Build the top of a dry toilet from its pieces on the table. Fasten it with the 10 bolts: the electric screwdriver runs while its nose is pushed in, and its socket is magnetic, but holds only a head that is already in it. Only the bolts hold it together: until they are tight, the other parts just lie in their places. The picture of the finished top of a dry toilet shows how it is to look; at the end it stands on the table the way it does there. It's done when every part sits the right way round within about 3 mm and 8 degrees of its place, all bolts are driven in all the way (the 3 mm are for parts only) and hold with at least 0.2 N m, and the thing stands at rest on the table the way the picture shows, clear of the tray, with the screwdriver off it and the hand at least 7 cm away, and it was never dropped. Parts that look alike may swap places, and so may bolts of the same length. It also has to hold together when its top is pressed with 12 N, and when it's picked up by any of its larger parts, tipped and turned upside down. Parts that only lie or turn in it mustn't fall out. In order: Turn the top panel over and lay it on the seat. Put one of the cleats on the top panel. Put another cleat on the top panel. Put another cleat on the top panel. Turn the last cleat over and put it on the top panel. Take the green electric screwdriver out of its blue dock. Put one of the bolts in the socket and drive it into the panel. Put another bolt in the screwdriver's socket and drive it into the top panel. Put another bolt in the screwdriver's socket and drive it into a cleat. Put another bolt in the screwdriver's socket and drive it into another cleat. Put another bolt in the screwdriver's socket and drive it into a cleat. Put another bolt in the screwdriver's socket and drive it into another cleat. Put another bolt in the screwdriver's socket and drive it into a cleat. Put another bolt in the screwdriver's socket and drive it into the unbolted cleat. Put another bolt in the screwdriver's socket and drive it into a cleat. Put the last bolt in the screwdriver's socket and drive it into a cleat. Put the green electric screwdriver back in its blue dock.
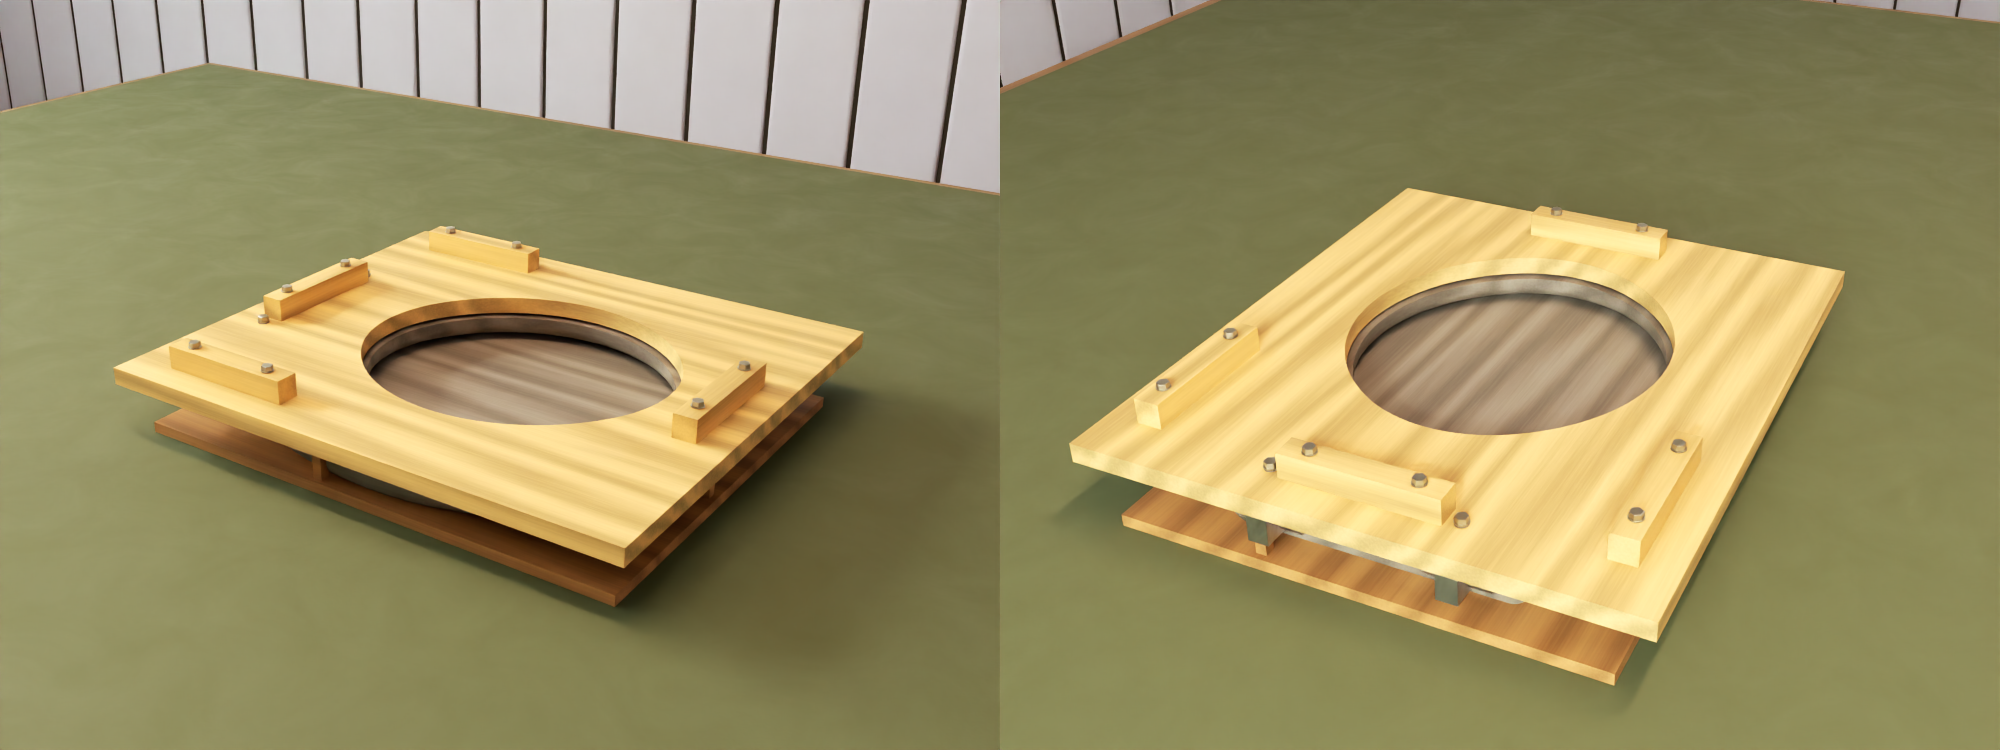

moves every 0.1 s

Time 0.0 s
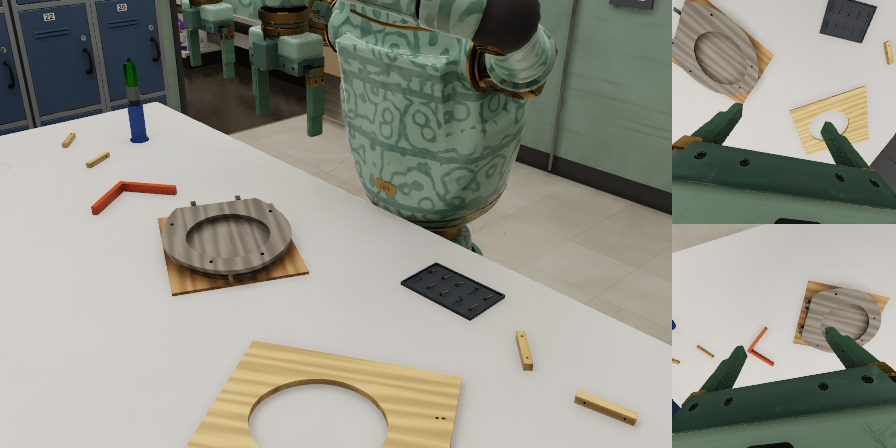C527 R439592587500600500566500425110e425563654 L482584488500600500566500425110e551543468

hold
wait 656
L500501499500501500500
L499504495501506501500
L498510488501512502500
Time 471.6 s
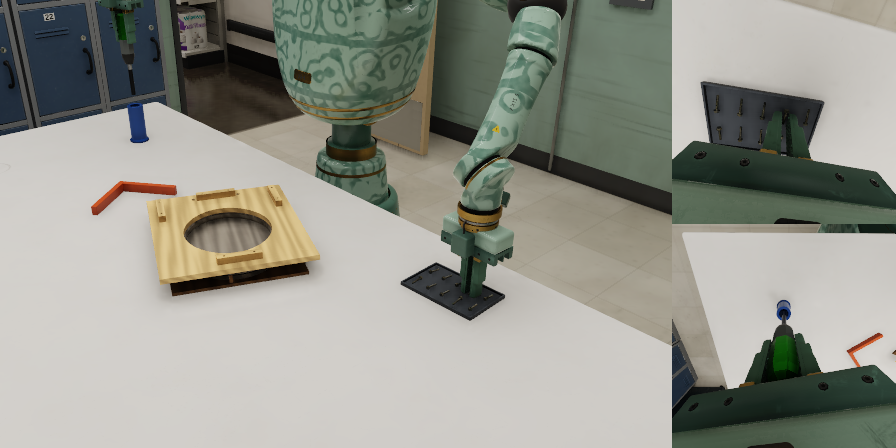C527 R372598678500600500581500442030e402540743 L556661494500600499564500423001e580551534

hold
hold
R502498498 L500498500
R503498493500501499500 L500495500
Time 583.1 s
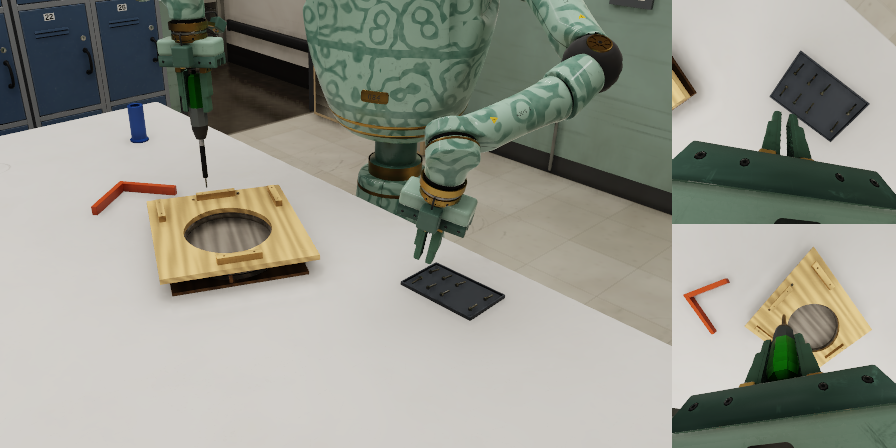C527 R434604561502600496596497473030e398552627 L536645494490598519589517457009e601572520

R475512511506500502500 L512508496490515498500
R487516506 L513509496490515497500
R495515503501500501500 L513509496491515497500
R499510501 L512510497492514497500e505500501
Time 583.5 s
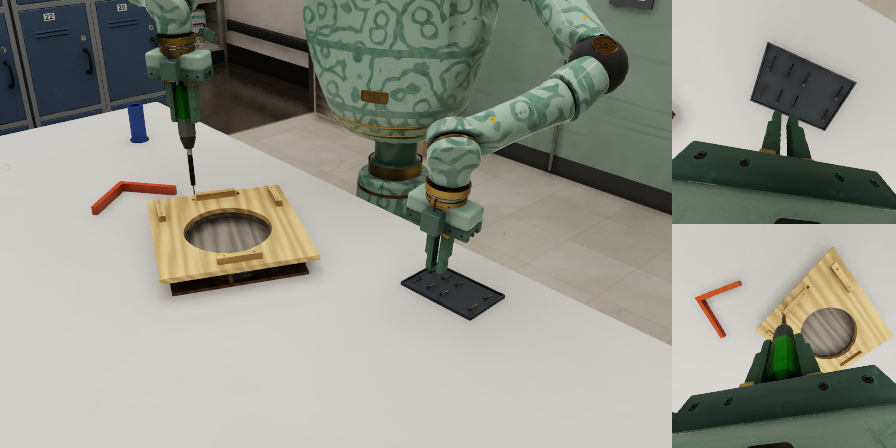C527 R429610563501600500596499473030e398553630 L541649493496600507577507437009e604573521

R500505501 L509513498493512497500
L506515498495508498500
L504516499497505499500
L503513499
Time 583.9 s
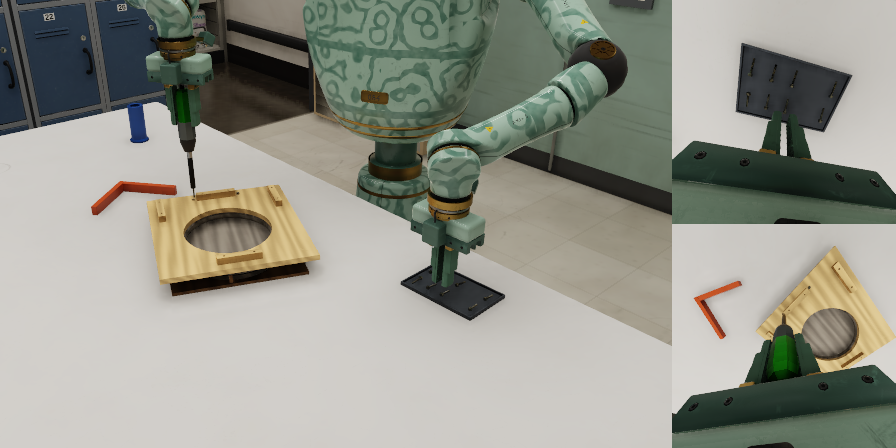C527 R429611563501600500596499473030e398554630 L544655492499600501570501429009e604574522

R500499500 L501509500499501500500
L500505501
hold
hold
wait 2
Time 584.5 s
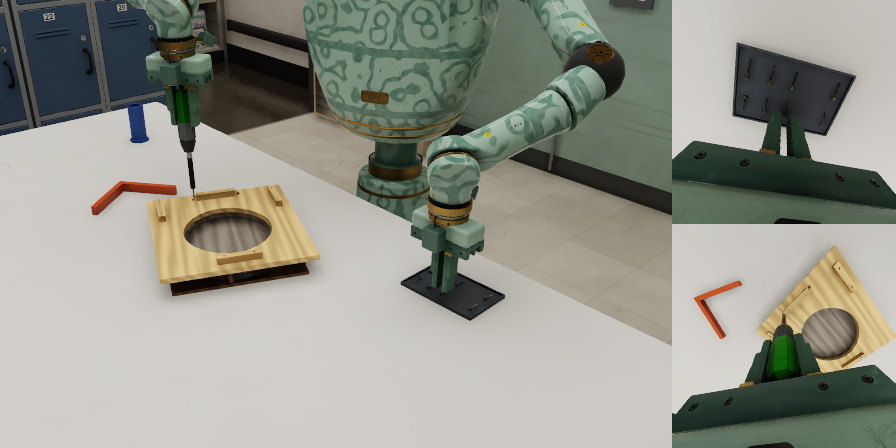C527 R429611563501600500596499473030e398554630 L544657492499600501570501428009e603576523

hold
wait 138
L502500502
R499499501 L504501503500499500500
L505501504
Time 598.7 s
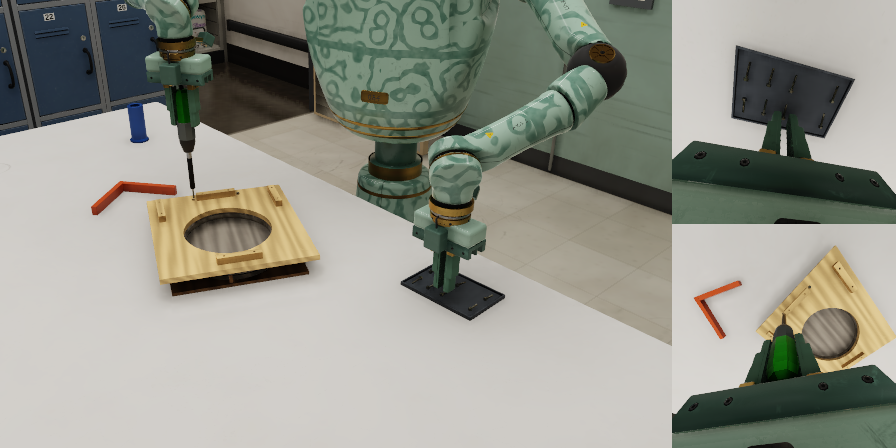C527 R429611564501600500596499473030e398554630 L545657492500600501570501429009e604576523

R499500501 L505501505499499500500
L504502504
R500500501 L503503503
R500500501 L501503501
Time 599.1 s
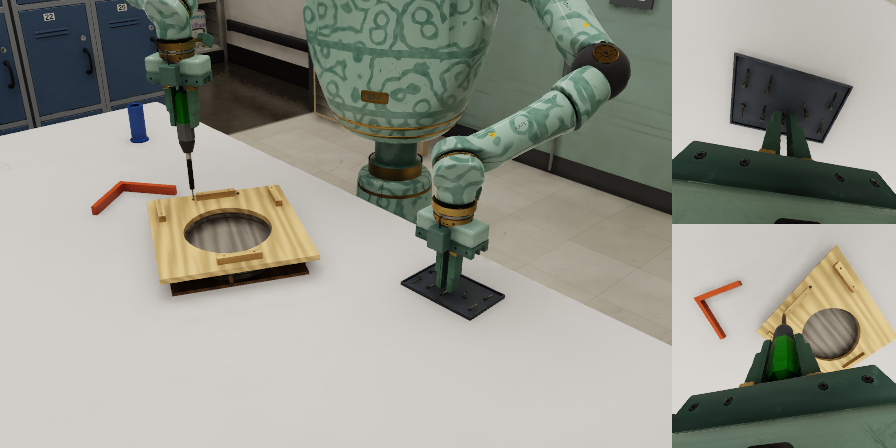C527 R429612564501600500596499473030e398554630 L546658494500600500571500429009e606576524

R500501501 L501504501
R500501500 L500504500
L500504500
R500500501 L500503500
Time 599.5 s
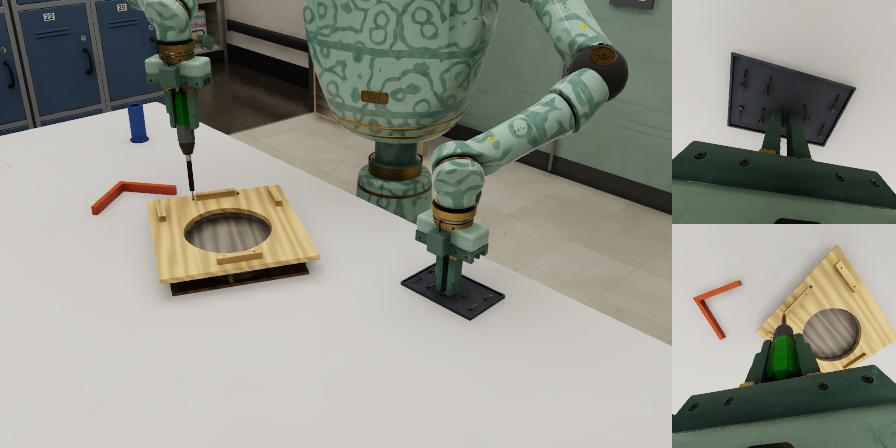C527 R428613564501600500596499473030e398554630 L546660494500600500571500429009e605577524

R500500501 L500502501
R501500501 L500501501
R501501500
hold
